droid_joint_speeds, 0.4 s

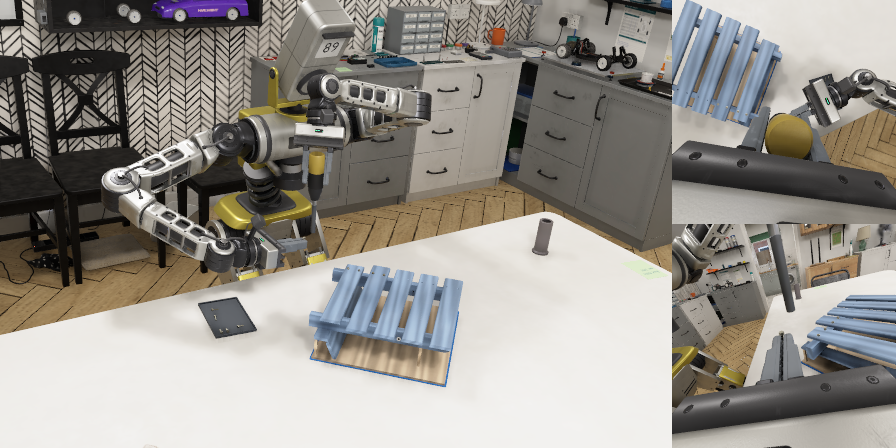R joints 41 79 -62 110 -10 56 -107, 360 -175 153, 4 100 -7, 100 -4 0, 2. L joints 115 -5 -75 84 -87 88 -128, 381 -160 322, 34 -28 -90, -65 -76 -1, 36. Torso joints 313. Base. Camera 1645 -1066 944, -72 55 -42, 58 81 7

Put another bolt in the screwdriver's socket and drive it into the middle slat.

[0.00, 0.00, 0.00, 0.00, 0.00, 0.00, 0.00, 1.00, -0.03, -0.06, 0.02, 0.01, 0.01, -0.05, -0.10, 0.76, 0.000, 0.000, 0.000, 0.000]
